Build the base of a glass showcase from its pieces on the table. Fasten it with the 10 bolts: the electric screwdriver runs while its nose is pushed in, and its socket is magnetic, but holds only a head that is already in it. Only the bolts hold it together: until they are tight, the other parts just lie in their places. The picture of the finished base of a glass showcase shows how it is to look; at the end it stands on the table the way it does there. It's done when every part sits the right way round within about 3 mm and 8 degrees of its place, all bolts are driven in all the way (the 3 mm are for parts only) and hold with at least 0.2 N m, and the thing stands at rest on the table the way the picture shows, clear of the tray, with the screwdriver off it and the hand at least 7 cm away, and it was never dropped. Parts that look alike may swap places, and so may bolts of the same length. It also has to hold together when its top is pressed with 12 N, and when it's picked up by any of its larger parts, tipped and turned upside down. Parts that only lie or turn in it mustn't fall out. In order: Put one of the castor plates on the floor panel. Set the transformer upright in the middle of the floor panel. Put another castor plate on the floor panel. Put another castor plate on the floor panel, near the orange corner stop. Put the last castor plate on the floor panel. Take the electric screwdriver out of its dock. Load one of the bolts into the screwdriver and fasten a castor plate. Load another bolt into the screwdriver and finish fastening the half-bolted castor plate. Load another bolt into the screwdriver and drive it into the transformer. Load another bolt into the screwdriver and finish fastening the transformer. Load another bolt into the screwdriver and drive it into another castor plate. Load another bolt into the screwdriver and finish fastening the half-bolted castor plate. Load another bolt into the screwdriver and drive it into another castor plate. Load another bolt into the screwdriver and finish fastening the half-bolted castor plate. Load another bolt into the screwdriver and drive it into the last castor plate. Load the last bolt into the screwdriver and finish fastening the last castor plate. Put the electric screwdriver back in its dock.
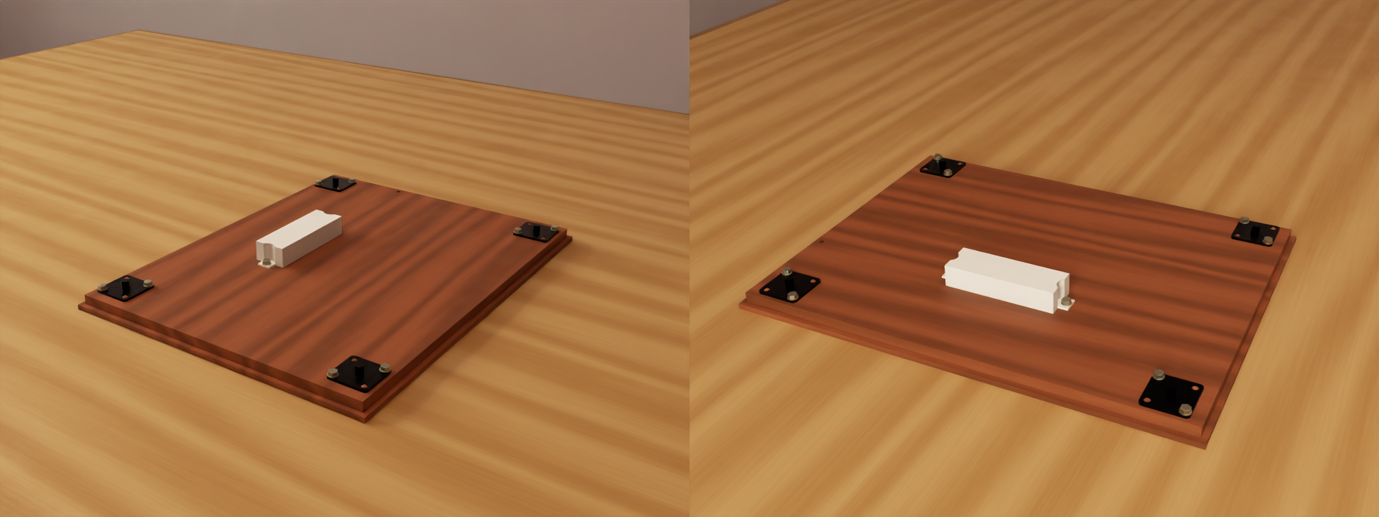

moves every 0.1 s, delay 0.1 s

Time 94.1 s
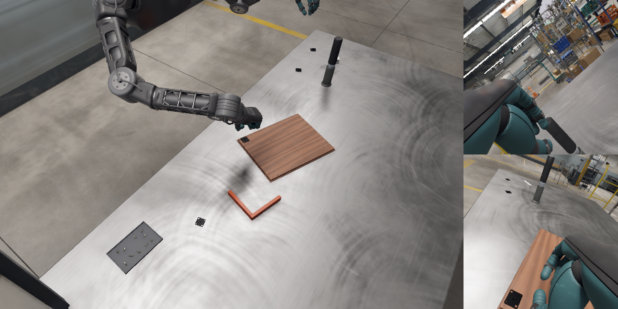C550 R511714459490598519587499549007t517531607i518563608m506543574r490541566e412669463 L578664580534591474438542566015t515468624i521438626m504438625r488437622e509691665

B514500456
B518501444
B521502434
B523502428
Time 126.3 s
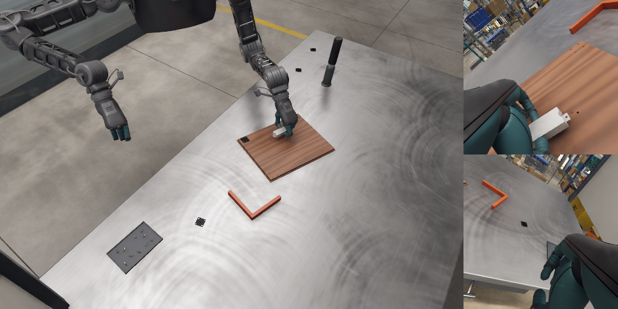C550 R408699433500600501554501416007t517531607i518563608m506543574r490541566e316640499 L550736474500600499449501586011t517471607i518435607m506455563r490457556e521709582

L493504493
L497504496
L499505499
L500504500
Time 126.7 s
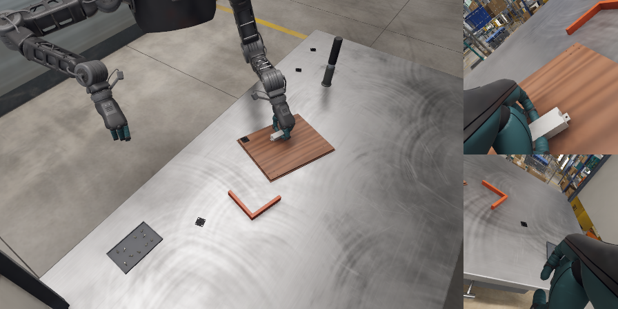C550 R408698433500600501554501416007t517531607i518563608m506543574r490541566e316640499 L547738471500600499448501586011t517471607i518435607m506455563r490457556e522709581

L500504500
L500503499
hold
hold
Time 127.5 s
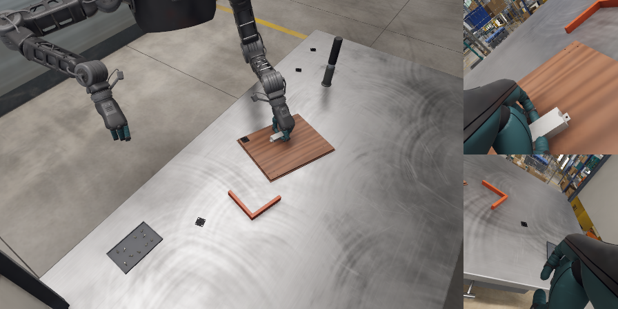C550 R408699433500600501554501416007t517531607i518563608m506543574r490541566e316640499 L547739471500600499448501586009t517470606i518437607m506455563r490457556e522709581

hold
hold
Li501507497
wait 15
Lt500496499i500504499
Lt500501500i500500501m500500501r500500501
Lt500504500i500496500m500501502r500501502
L500500500t499510500i499489500m500501506r500501505
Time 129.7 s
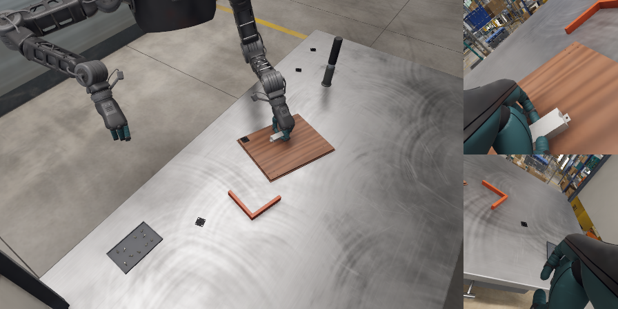C550 R408699433500600501554501416007t517531607i518563608m506543574r490541566e316640499 L547739471500600499448501586010t517471607i518436608m506455563r490457556e522709581

L500494500t500506500i499492500m500501507r500502506
L501489500t500506500i499493500m500501507r500501506
L504487503t500503500m500500505r500501505
L508487507m500500503
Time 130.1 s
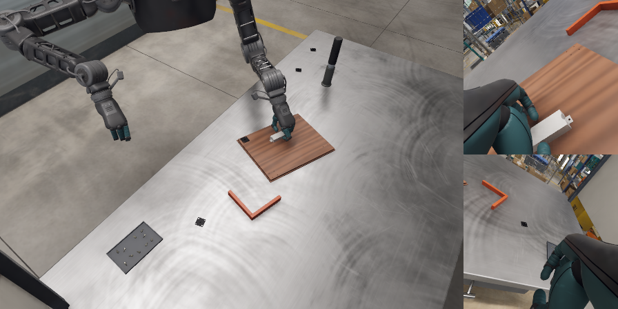C550 R408698433500600501554501416007t517531607i518563608m506543574r490541566e316640499 L547737471500600499448501586023t517480607i517426608m506457571r490459563e522709580

L511490511m500500502
L510492511r500500501
L506495508
hold
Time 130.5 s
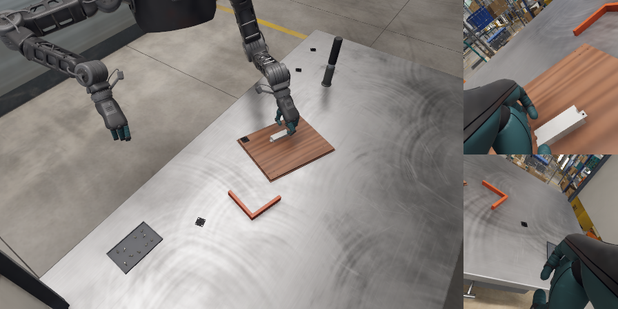C550 R408699433500600501554501416007t517531607i518563608m506543574r490541566e316640499 L551733475500600499448501586025t517481607i517425608m506457574r490460566e524709583

hold
L500500500
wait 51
L501500501
L502499505t500497499i500503499m500500499r500500499
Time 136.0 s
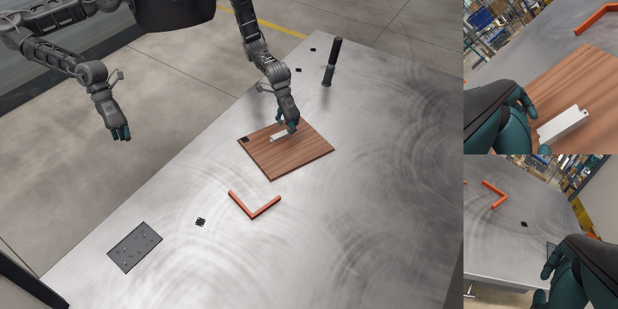C550 R408699433500600501554501416007t517531607i518563608m506543574r490541566e316640499 L551732476500600499448501586025t517481607i517425608m506457574r490460566e525708583

L503499511500501501500t500495499i500505499m500500497r500500497
L506499520500503502500t500494499i501506499
L510498530500505502500t500497499i500503499m500500497r500500497
L514497541499507502500t500497499i500503499m500500497r500500497
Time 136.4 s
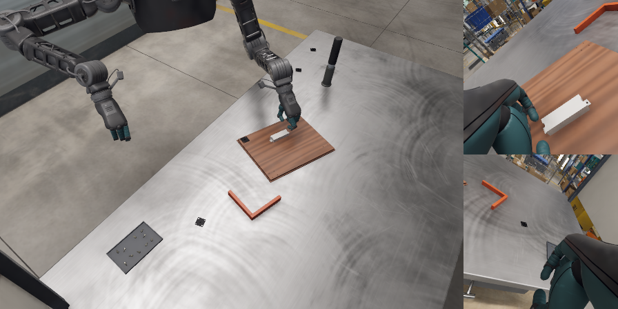C550 R408698433500600501554501416007t517531607i518563608m506543574r490541566e316640499 L553732482498600499451500587017t517476606i517431606m506457571r490460563e526708588

L516496549499508502500t500498500i500502500m500500497r500500497
L517496551499508502500t500496500i500504500m500500497r500500497
L516496549499508502500m500500497r500499497
L516497547499508503500t501496499i501504499m500500497r500499497
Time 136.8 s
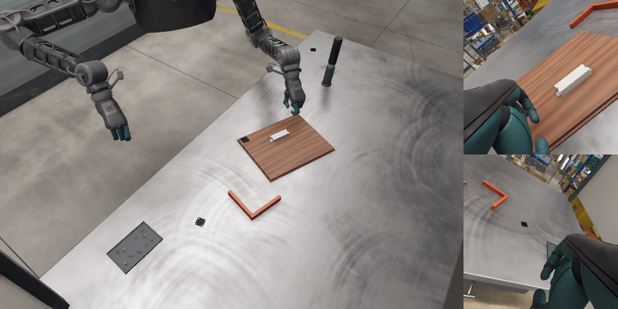C550 R408699433500600501554501416007t517531607i518563608m506543574r490541566e316640499 L560730502495600498461500592012t517472605i518434606m506457567r490459559e529705607

L517498547499508503500t501500501i500499501m500500508r500501507
L517498549500508503500i500500501m500500508r500501508
L517499550500508503500t500498500i500503500m500499503r500500504
L516501550500508503500t500496499i500505499m500500497r500500497
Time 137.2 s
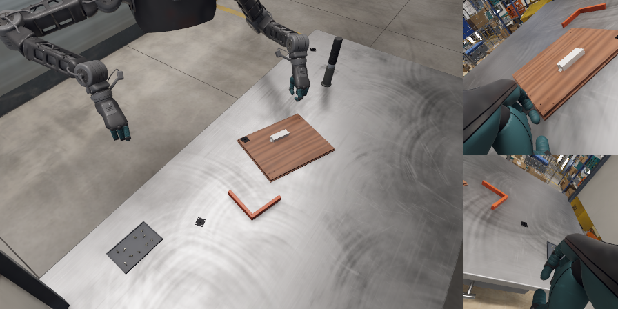C550 R408699433500600501554501416007t517531607i518563608m506543574r490541566e316640499 L566729522491600498472500596010t518471606i518435607m507457573r490460565e530696627

L516503550500508503500r500500497
L516503550500508503500t501496499i501504499m500500497r500500497
L517504550500507503500t500498500i500502500m500500497r500500497
L518505549500507503500t500502502i500497502m500500502r500500505
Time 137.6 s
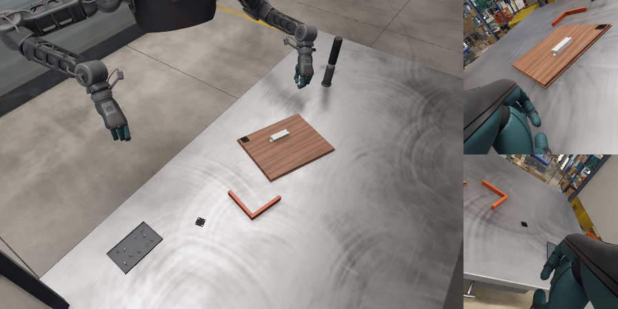C550 R408699433500600501554501416007t517531607i518563608m506543574r490541566e316640499 L573730543487599498484500599002t518466605i519441606m507457568r490460561e527687641

L518505549500508503500i499496502
L517506549500508502500m500500506
L516508548500508502500t500501500
L515508547500508503500
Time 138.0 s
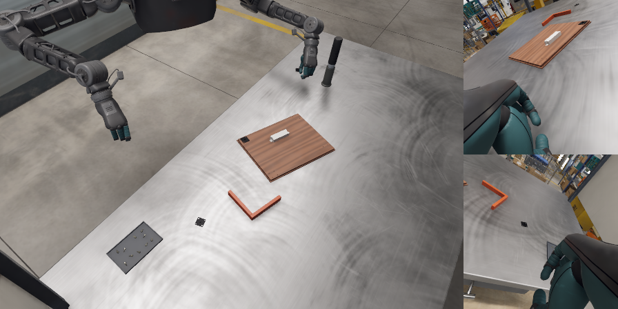C550 R408699433500600501554501416007t517531607i518563608m506543574r490541566e316640499 L580732564484599499495500600006t518468607i518437608m507457573r490460566e523682648

L515507545501508503500
L514506541501507502500
L511506536501506502500
L508505527500505502500
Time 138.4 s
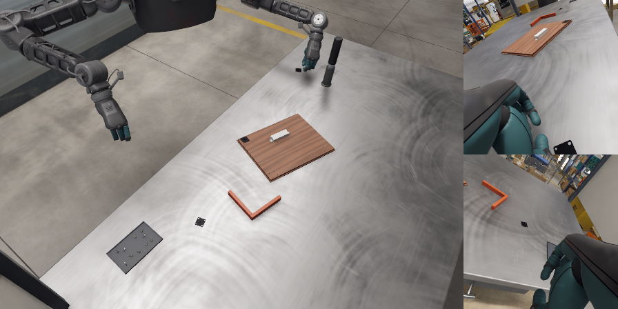C550 R408699433500600501554501416007t517531607i518563608m506543574r490541566e316640499 L586735583480598501506500600007t518469606i518437608m507457574r490460566e524678650

L506504517500503501500
L503502508
hold
L500500501
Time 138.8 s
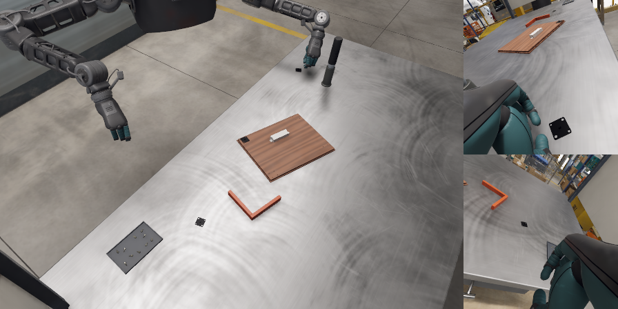C550 R408699433500600501554501416007t517531607i518563608m506543574r490541566e316640499 L588736589479598502509500600007t518469606i518437608m507457574r490460566e525677651

hold
hold
hold
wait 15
L496502498500501500500
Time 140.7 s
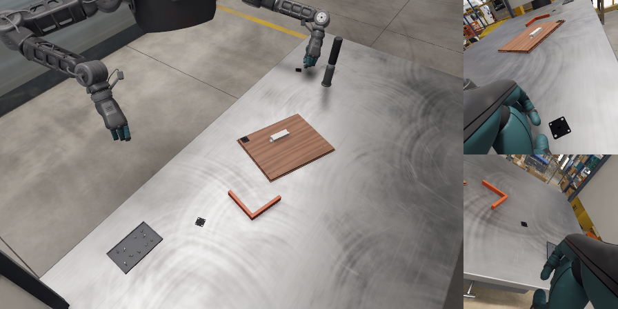C550 R408699433500600501554501416007t517531607i518563608m506543574r490541566e316640499 L588736589479598502509500600007t518469606i518437608m507457574r490460566e525677651

L491505497
L486509496
L483512495500501500500
L487512496
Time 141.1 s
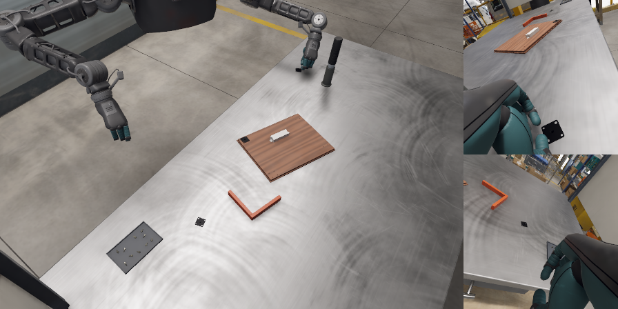C550 R408699433500600501554501416007t517531607i518563608m506543574r490541566e316640499 L584739588479598502510500599007t518469606i518437608m507457574r490460566e523678651

L493510498
L498507500
L500505501
hold
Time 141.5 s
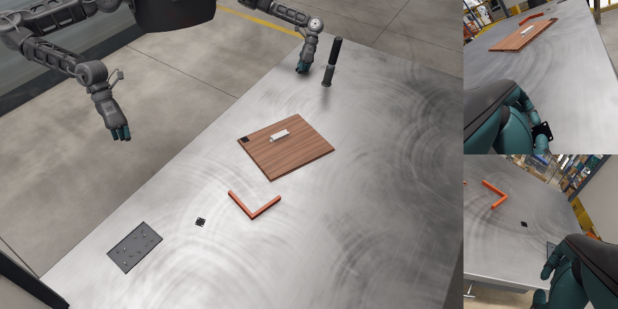C550 R408699433500600501554501416007t517531607i518563608m506543574r490541566e316640499 L581743587479598502511500599006t518468606i518437608m507457574r490460566e520679651

hold
hold
Lt499501501
Li500500501
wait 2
L500502501
Lt499497501i500503501
Lt499498500i500502500r500500499
Lt500496498i501504498m500500498r500500497
Lt500494497i501506497m500500497
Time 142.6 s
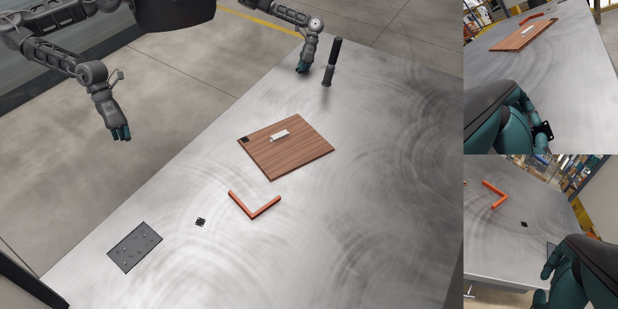C550 R408699433500600501554501416007t517531607i518563608m506543574r490541566e316640499 L581743587479598502511500599003t518466606i518439608m507457574r490460566e520679651

Li501505498m500500497r500500497
Lm500500497r500500497
Lt500499501i500500501m500500497r500500497
Lt500500501m500500497r500500497
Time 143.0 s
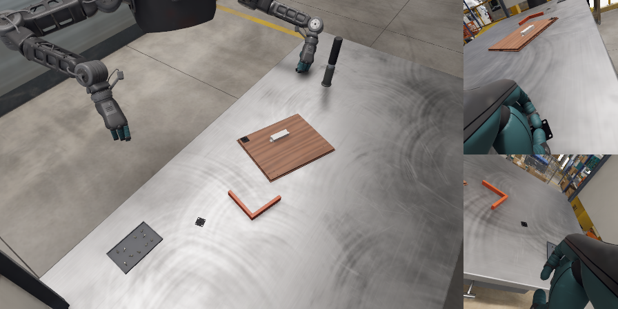C550 R408699433500600501554501416007t517531607i518563608m506543574r490541566e316640499 L581743588479598502511500599000t518462604i519444605m507457570r490460561e520679651

Lt500499501i500501501m500500497r500499498
Lm500499498
Lt500498500i500502500
hold
Lm500500501
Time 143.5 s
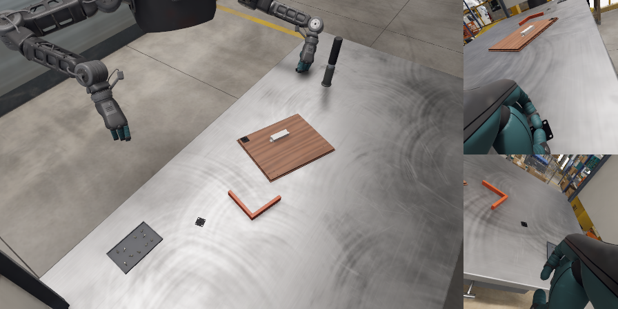C550 R408699433500600501554501416007t517531607i518563608m506543574r490541566e316640499 L581743588479598502511500599000t518461605i519445606m507456566r490459559e520679651

L500499500r500500501
L500496500
L500493500t500498499i500503499
L500491500t500497499
L500490500i501504499m500500499r500499499e499500500
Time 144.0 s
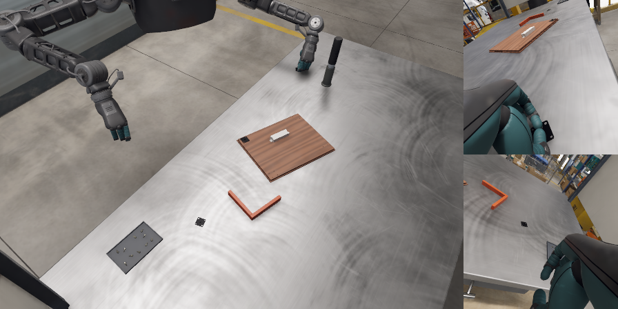C550 R408699433500600501554501416007t517531607i518563608m506543574r490541566e316640499 L581741588479598502511500599000t518461605i519445607m507456567r490459560e520679651

L500489500t501496498i501504498m500499498r500499498e498503499
L499493500t501495497i501505497
Lt501494497m500499498r500499498
Li501505497m500500498
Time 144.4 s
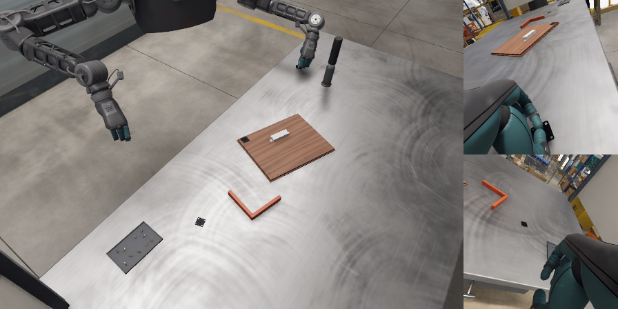C550 R408699433500600501554501416007t517531607i518563608m506543574r490541566e316640499 L581738588479598502511500599000t518461605i519445607m507455565r490458558e519679651

L501500500r500499498
hold
Lm500500499
hold
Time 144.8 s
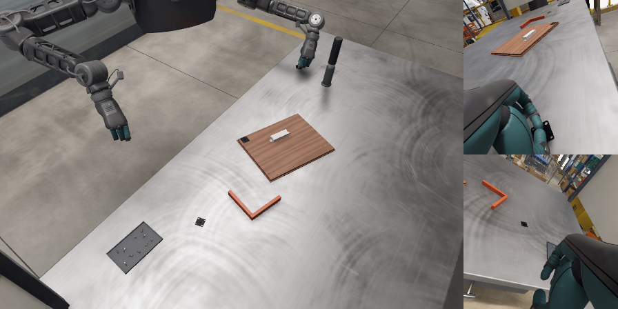C550 R408699433500600501554501416007t517531607i518563608m506543574r490541566e316640499 L581738588479598502511500599000t518461605i519445607m507455563r490457556e519679651

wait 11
L499500498
L498499494500499500500
L496499486500497500500
L493500476500495500500
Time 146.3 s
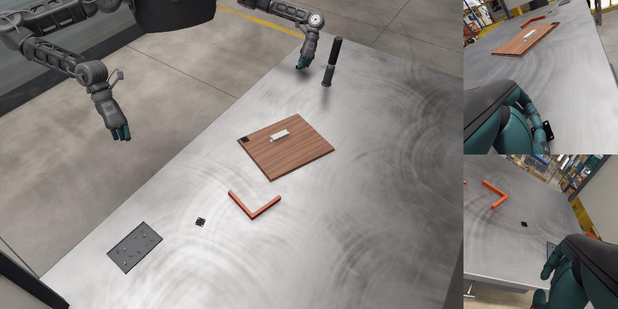C550 R408699433500600501554501416007t517531607i518563608m506543574r490541566e316640499 L581737586479598502510500600000t518461605i519445607m507455563r490457556e519680651

L491501467500494500500
L491502461500492500500
L492501457500491500500t501494498
L493500454500491500500
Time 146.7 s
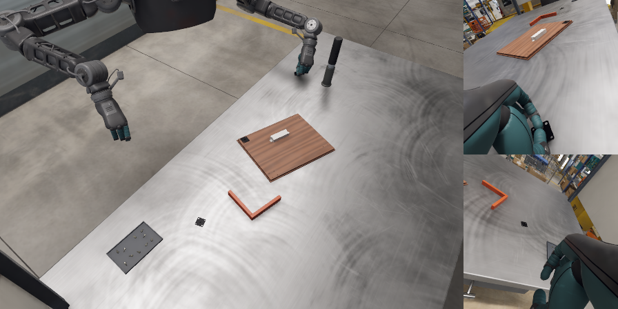C550 R408699433500600501554501416007t517531607i518563608m506543574r490541566e316640499 L577738572478598500500500600000t518461605i519445607m507455563r490457556e519683649

L494498452500492500500
L495498452500492500500
L496498453499492499500
L496499453499492499500
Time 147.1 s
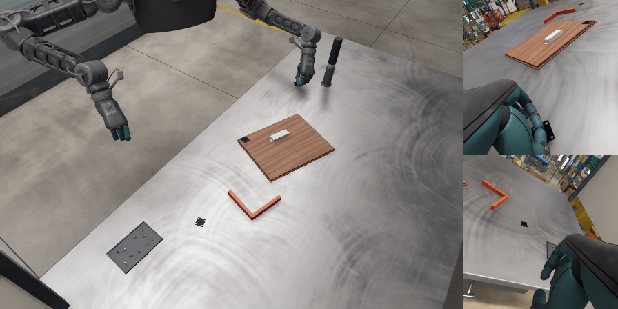C550 R408699433500600501554501416007t517531607i518563608m506543574r490541566e316640499 L575737551478598498488499599000t518461606i519445607m507455563r490457556e523688642

L497499454500492500500
L498498455500493500500e511514473
L500498455499493500500
L502499453499493500500
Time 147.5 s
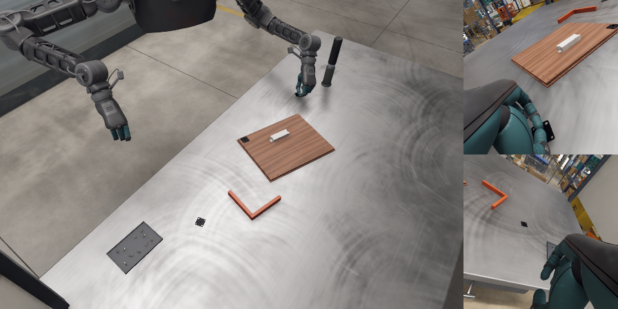C550 R408698433500600501554501416007t517531607i518563608m506543574r490541566e316640499 L574737532479598496477499597000t518461606i519445607m507455563r490457556e528693633

L504499452500493500500
L506497452500493499500
L507498453500494499500
L508499454500494500500
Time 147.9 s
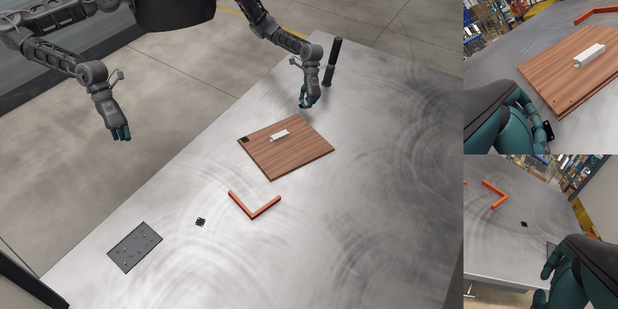C550 R408699433500600501554501416007t517531607i518563608m506543574r490541566e316640499 L576736512480598494467499594000t518461606i519445607m507455563r490457556e535698618

L510499455500494500500
L512499456499495500500t500494496
L513500457499495499500
L513501458500495499500
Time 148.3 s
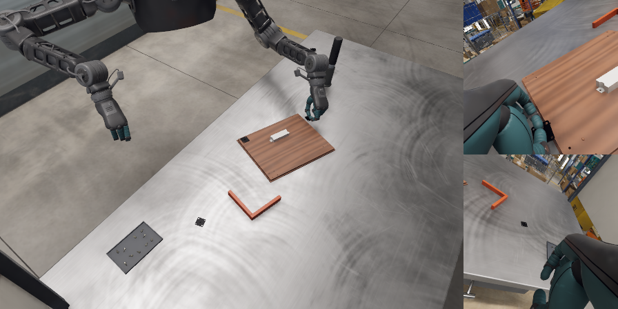C550 R408699433500600501554501416007t517531607i518563608m506543574r490541566e316640499 L581736492480598492460499592000t518461606i519445607m507455563r490457556e540701601

L514501458500496500500
L516500458499496500500
L517500460499496499500
L515500465500497499500
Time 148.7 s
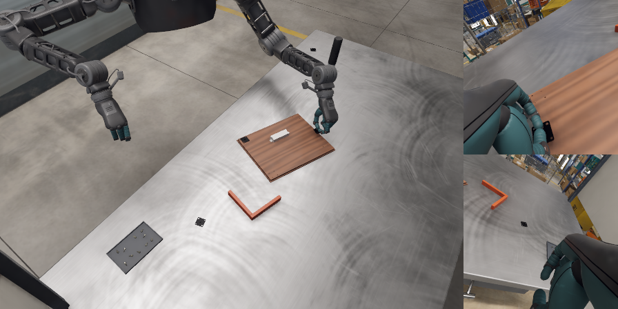C550 R408699433500600501554501416007t517531607i518563608m506543574r490541566e316640499 L587736475480598490454499589000t518461606i519445607m507455563r490457556e544699583

L511501472500497499500
L508500481
L505500490
L503500496
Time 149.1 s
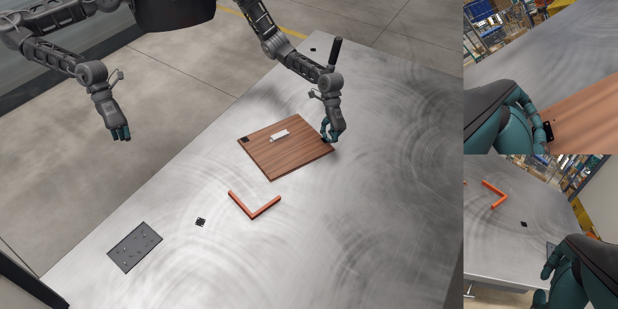C550 R408698433500600501554501416007t517531607i518563608m506543574r490541566e316640499 L592736464481598490451500587000t518461606i519445607m507455563r490457556e546696570

hold
hold
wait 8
Lt501494497
hold
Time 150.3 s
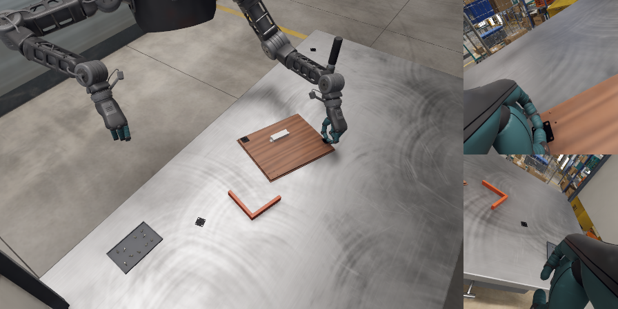C550 R408699433500600501554501416007t517531607i518563608m506543574r490541566e316640499 L592737463482598490451500587000t518461606i519445607m507455563r490457556e546695569

hold
hold
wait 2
L500500497500498500500
L500501493500496500500
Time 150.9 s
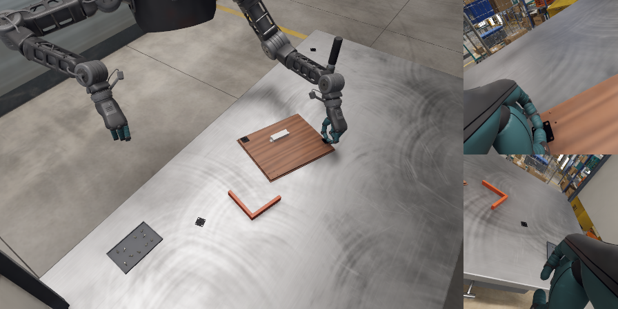C550 R408699433500600501554501416007t517531607i518563608m506543574r490541566e316640499 L592737463482598490451500587000t518461606i519445607m507455563r490457556e546695569

L500502488500494500500
L500502485500493500500
L500502487500494500500
L500503492500496500500
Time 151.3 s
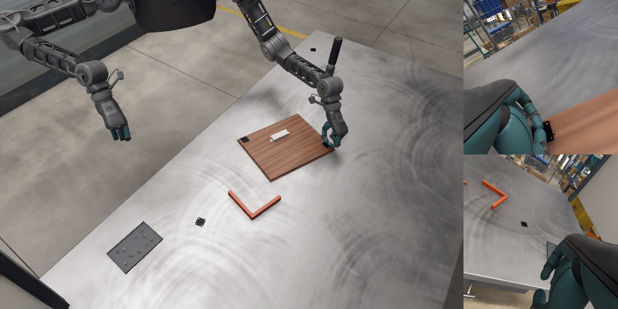C550 R408699433500600501554501416007t517531607i518563608m506543574r490541566e316640499 L592737458482598488444500583000t518461606i519445607m507455563r490457556e544695564

L500504498
L500504499
L500503499
L500501498
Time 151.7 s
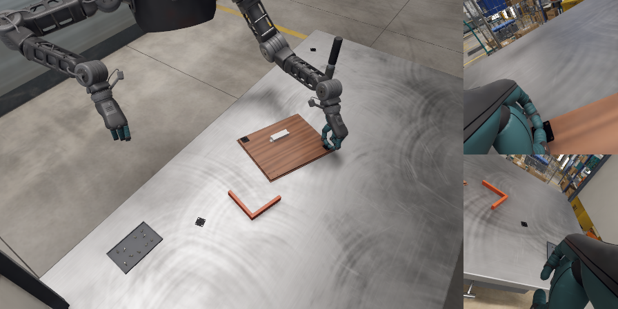C550 R408699433500600501554501416007t517531607i518563608m506543574r490541566e316640499 L592739457483598488442500581000t518461606i519445607m507455563r490457556e544695562

hold
hold
hold
hold
L500501500
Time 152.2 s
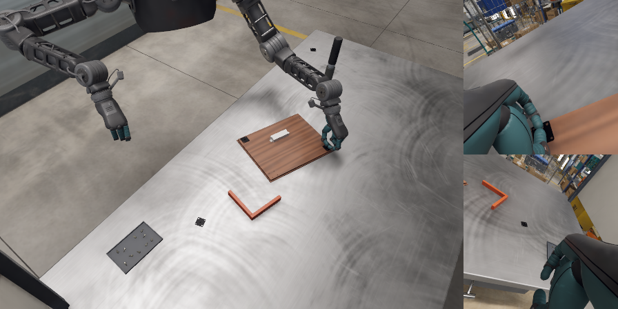C550 R408699433500600501554501416007t517531607i518563608m506543574r490541566e316640499 L592739457483598488442500581000t518461606i519445607m507455563r490457556e544695562

hold
hold
hold
L500500501
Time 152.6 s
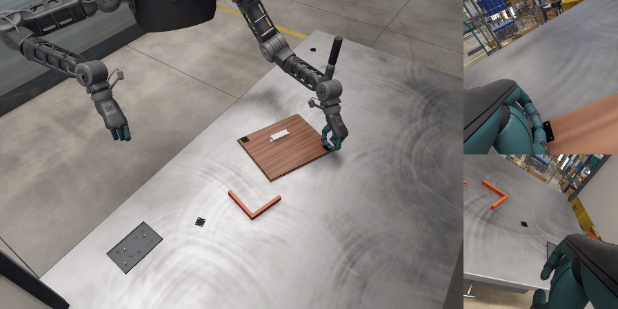C550 R408699433500600501554501416007t517531607i518563608m506543574r490541566e316640499 L592739457483598488442500581000t518461606i519445607m507455563r490457556e544695562

L500500502
L500500502
L501500501t501494496
L501500500
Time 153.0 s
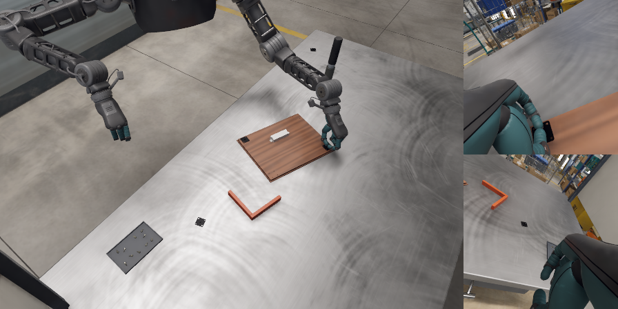C550 R408699433500600501554501416007t517531607i518563608m506543574r490541566e316640499 L592739457483598488442500581000t518461606i519445607m507455563r490457556e544695563

L500500500
L499501500
hold
L500501500
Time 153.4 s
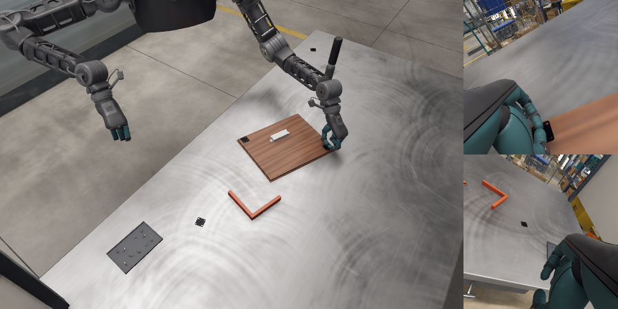C550 R408699433500600501554501416007t517531607i518563608m506543574r490541566e316640499 L592739457483598488442500581000t518461606i519445607m507455563r490457556e544695563

hold
hold
hold
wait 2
Lt500497499i500503499
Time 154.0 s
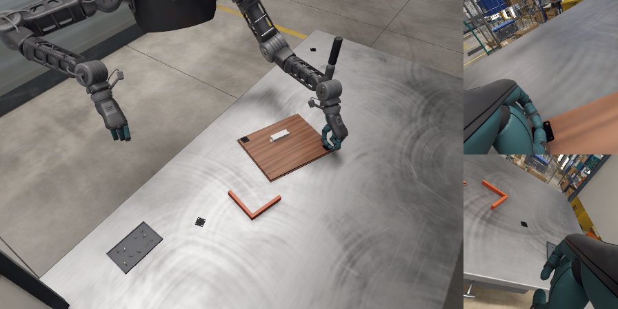C550 R408698433500600501554501416007t517531607i518563608m506543574r490541566e316640499 L592739457483598488442500581000t518461606i519445607m507455563r490457556e544695562

Lt499500500i500501500
Lt500502500i500498500
Lt500504500i500496500
L500499500m500500501
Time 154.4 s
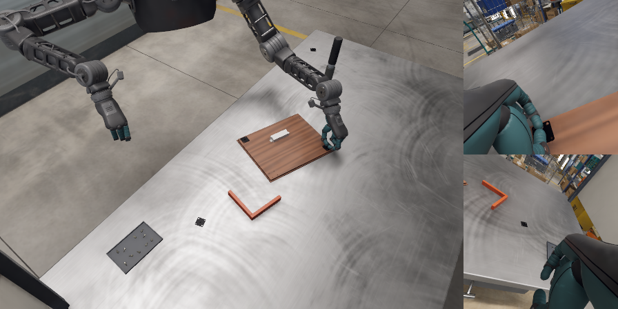C550 R408699433500600501554501416007t517531607i518563608m506543574r490541566e316640499 L592739457483598488442500581000t518462606i519444607m507455563r490457556e544695562

Lm500501505r500502504
Lt500501500i499499500m500500506r500501505
L500500500m500500506r500501505
L500498500t500504500i499496500m499500506r500501505
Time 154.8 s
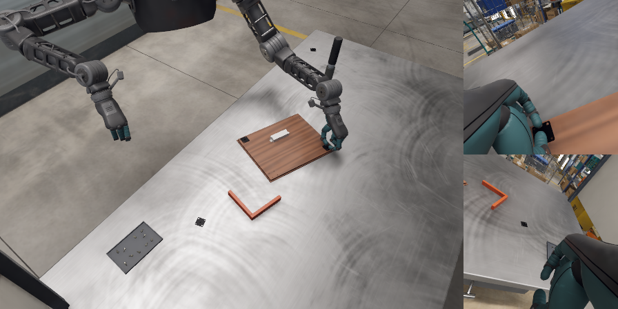C550 R408699433500600501554501416007t517531607i518563608m506543574r490541566e316640499 L592739457483598488442500581001t518465606i518441608m507456568r490458560e544695562

L500495501m499501504r500501505
L503491504m500501503r500501504
L507489509m500500502
L509488512
